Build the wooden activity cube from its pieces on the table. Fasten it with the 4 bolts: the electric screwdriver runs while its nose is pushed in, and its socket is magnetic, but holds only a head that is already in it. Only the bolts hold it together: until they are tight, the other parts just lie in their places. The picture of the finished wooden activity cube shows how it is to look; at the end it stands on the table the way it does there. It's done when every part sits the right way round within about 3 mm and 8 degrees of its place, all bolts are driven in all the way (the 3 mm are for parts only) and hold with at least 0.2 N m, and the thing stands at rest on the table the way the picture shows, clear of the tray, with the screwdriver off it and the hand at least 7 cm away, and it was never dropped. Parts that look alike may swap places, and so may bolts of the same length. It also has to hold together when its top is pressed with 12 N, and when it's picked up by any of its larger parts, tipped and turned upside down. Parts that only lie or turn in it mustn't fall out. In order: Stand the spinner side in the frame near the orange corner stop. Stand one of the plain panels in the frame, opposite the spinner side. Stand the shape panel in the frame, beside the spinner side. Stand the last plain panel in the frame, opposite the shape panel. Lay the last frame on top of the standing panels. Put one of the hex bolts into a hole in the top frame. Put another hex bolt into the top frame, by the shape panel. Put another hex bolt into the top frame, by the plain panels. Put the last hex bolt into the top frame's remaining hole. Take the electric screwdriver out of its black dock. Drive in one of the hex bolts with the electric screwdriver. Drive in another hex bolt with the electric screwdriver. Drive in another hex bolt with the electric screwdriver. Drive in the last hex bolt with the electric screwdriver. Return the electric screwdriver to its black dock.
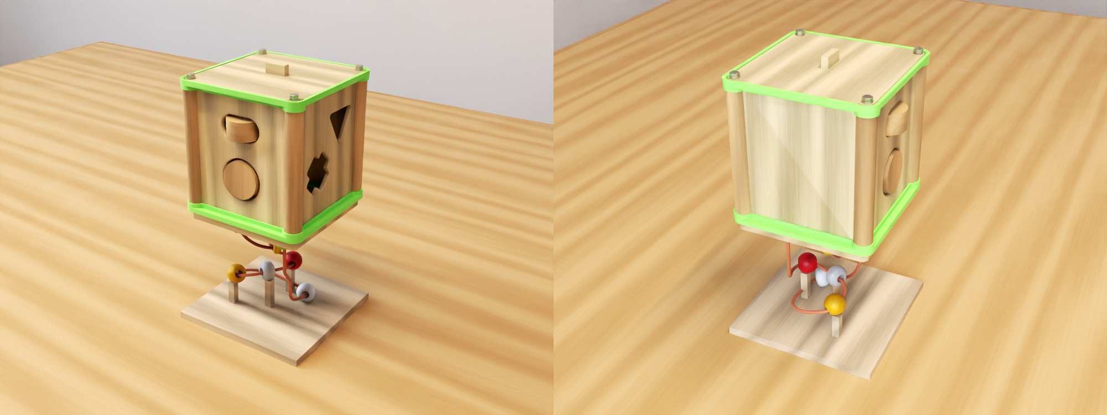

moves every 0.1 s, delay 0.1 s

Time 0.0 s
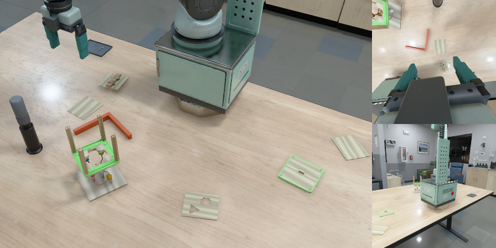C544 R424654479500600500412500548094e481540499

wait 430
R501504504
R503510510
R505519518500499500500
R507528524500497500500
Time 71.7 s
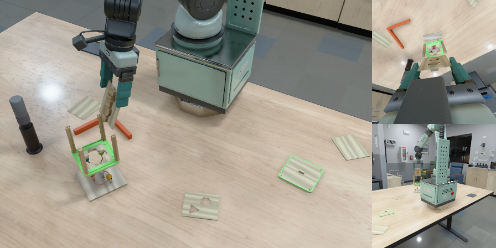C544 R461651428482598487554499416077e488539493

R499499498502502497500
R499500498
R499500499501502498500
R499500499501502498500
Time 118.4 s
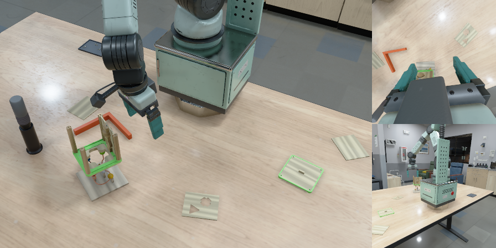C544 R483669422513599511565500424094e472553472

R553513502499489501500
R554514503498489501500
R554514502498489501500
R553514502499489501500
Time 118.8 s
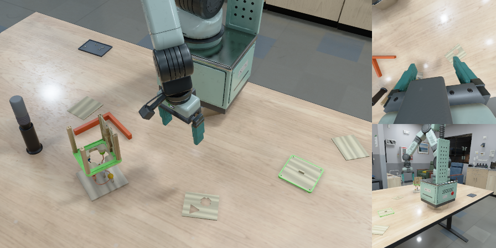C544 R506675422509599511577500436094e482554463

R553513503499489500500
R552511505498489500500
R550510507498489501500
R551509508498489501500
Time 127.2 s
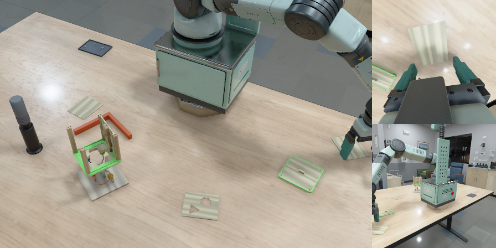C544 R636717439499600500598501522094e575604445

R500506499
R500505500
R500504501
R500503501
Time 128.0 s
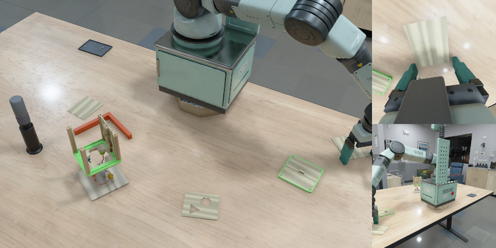C544 R635720438500600500598500522085e576606445

hold
hold
R500502500500500500493
hold
hold
R500502500500500500504
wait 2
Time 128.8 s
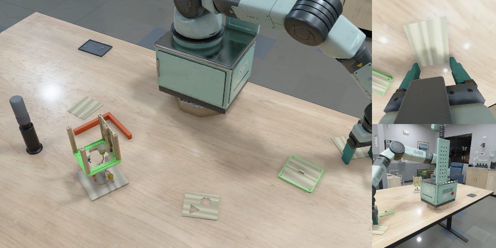C544 R636720438500600500598500522077e576607445

hold
hold
hold
hold
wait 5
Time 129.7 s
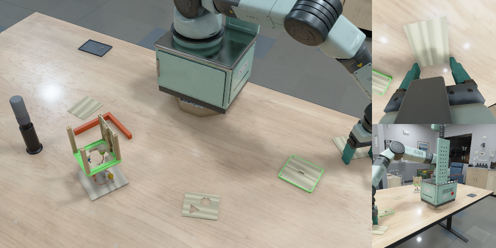C544 R636720438500600500598500522077e576607445

hold
hold
hold
hold
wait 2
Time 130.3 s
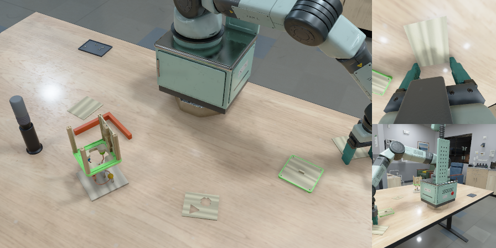C544 R636720438500600500598500522077e576607445

hold
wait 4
R499501501
R500493501
R499482500500501500500
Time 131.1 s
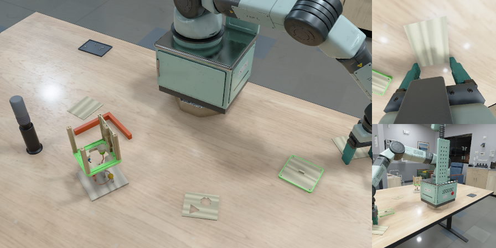C544 R636720438500600500598500522077e576607445

R492470496499505500500
R482465494499510500500
R468473490498518500500
R456483486497527500500
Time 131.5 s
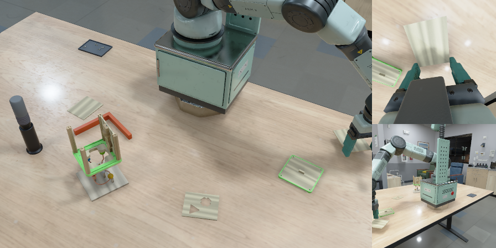C544 R632709437500600499599500514077e572596445

R452491485496532501500
R450494485496534502500
R451497485496535502500
R452498485496534502500e495481510
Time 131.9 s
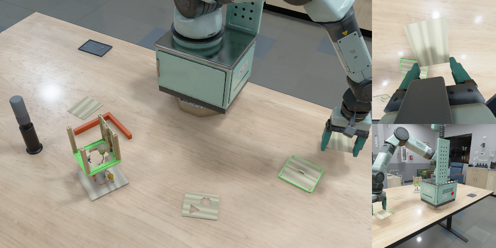C544 R612704431498600493595500469077e564581447

R450497487496535503500
R450496489497534504500
R448498492497534504500
R446499495497534504500
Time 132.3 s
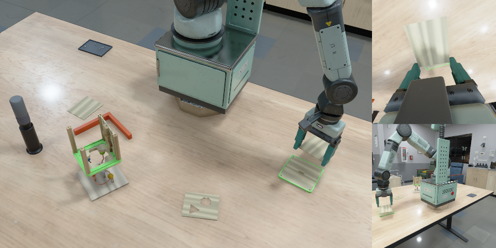C544 R590703426490599491567500426077e561574451

R447500498498534504500
R449499500499534505500
R452498504500533505500
R453497507500532505500
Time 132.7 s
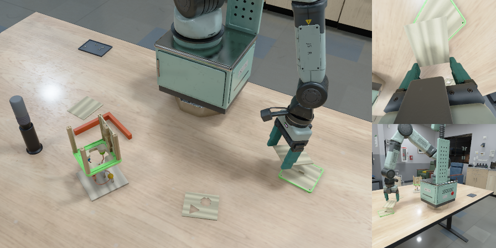C544 R568702425480598496522500402077e557570451

R452498509500533505500
R453499510501533505500
R455499510501532504500
R456498511502532504500
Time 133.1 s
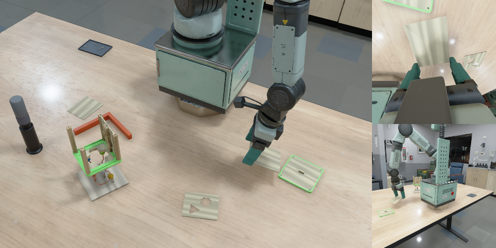C544 R547702429474596508473500404077e551568449

R456497514503532504500
R456497516503531503500
R459498519503530503500
R462500521503530503500
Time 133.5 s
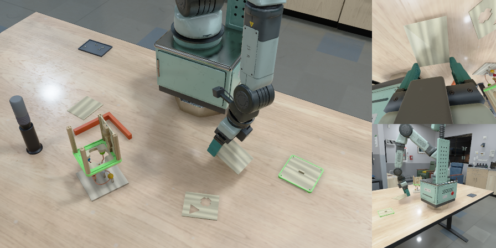C544 R528701436476594523431501428077e539567444

R463501522503530502500
R465500522504529502500
R466500523504530502500
R468500524504530501500
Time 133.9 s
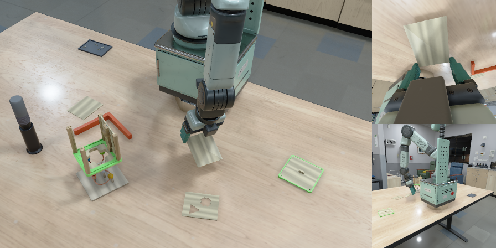C544 R512701445487592536406500465077e524567440

R468499525504529500500
R468499525504528500500
R469498526504528500500e455501505
R470497528504529500500
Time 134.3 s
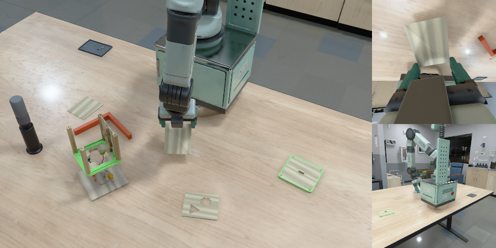C544 R499700456504590544400500509077e505567440

R474497526503528499500
R476497525503527498500
R476498527503527498500
R476499529503526498500
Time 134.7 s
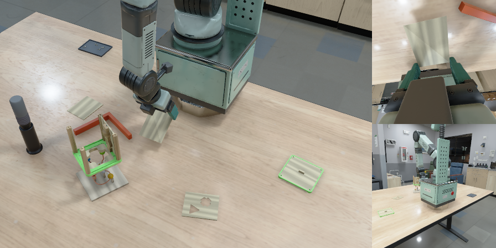C544 R487699468525587542413501550077e484567446

R473502532503522499500
R471505534502516499500
R476513525501509499500
R483519511
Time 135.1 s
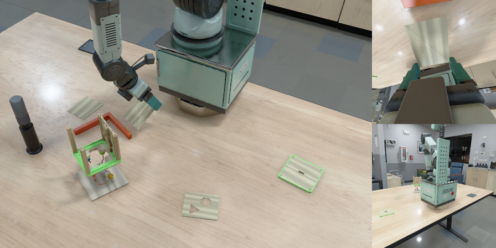C544 R476700482540585535434500575077e465570457

R488515501500500501500
R490506495498500503500
R491496493495500506500
R491490492492500509500
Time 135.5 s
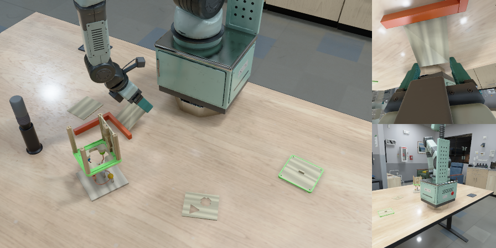C544 R470706484540586533436500577077e459575458

R488489490490500512500
R486490488489500513500
R483491486488500513500
R482492485488500514500
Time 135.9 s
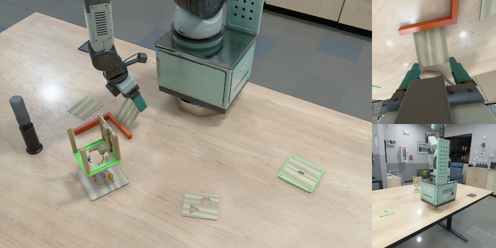C544 R465701480526594521437500577078e462565465

R482495486489500513500
R483498487490500512500
R486500489492500510500
R490501492494500506500
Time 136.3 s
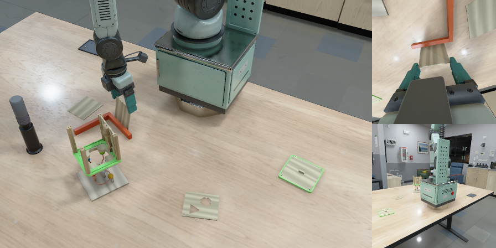C544 R457699474506600505436500577077e462559474

R495501496497500503500
hold
hold
hold
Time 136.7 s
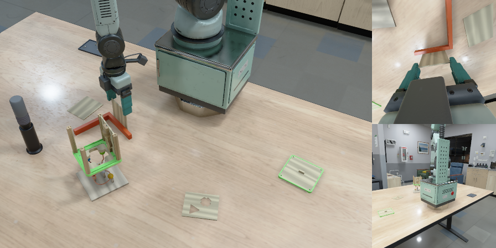C544 R455699472500600500436500577077e461559477

hold
hold
hold
hold
hold
hold
hold
hold
R500501500
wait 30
R499499500500500500490
R497491498
R496480497
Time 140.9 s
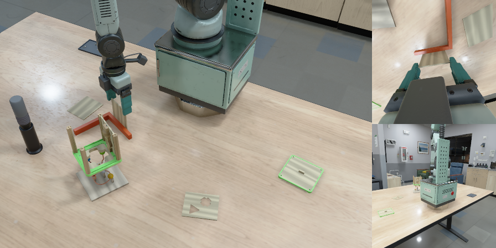C544 R454698472500600500436500577077e461559477

R495468497
R497459497501500498500
R504452499502501497500
R508450498504502496500
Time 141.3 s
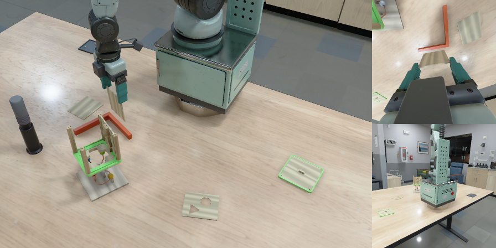C544 R453683471502600501437500577077e474549480

R501451487504502495500
R491454475504502495500
R487460467504502495500
R486465463504501495500
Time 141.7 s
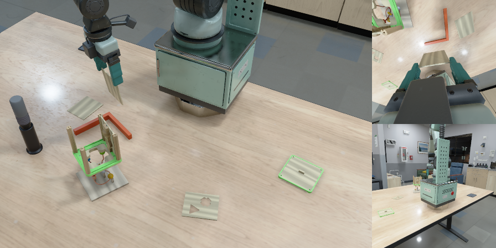C544 R452662464508600506439500579077e491540485

R486466461504501495500
R485466460504502496500
R486466459504502496500
R486467458504501495500e492512476
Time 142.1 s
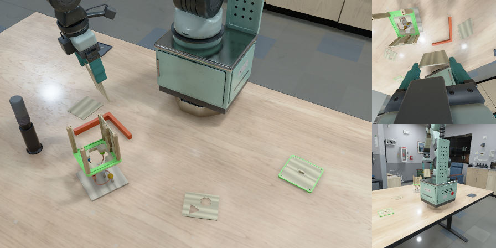C544 R445647447515598511441500581077e491542480

R485467458503501495500
R485467458503502495500
R485468457503502495500
R484473456503501495500
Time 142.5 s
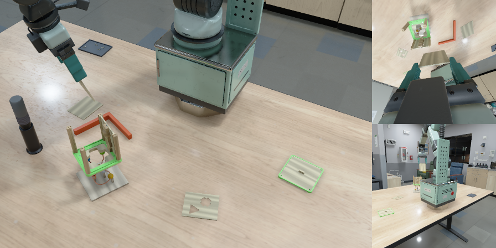C544 R438632430522596515443500582077e486547471

R484484454504501495500
R485501456504502495500
R489525468503502495500
R493543483502502496500
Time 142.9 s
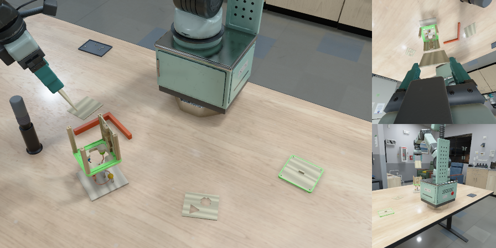C544 R432628411529594520445499583077e476562457

R497545493502501497500
R501538498
R501527501
R500519501
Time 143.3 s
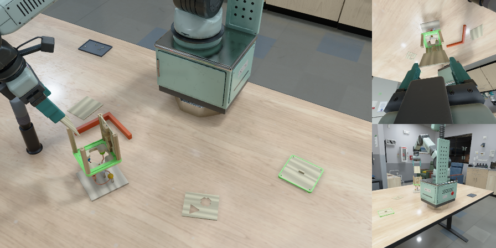C544 R431645409533592522445500584077e470572450

R499512499
R500508499
R500505499
hold
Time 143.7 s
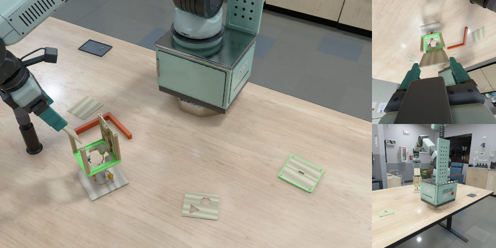C544 R431650409533592522445500584077e470573449

hold
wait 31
R501500501499500501500
R501501501498501503500
R501501501498501504500
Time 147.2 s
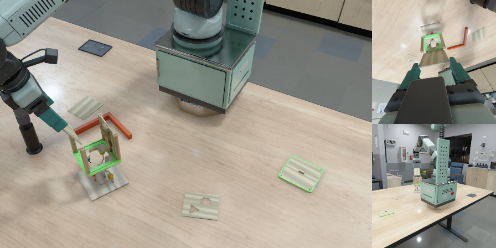C544 R431650409532592521445500584077e470573450

R501502501498500503500
R501503500498500502500
R501503500
R501502500
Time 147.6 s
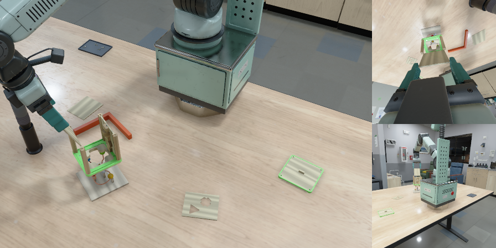C544 R431651409528594518446500584077e472570451

R500501499
hold
R501501499
R501500498
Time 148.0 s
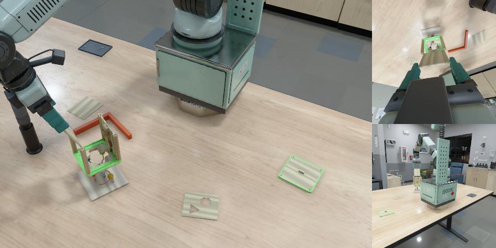C544 R431651409528594518446499584077e472570451

hold
R500501499
R499501500
R498500499
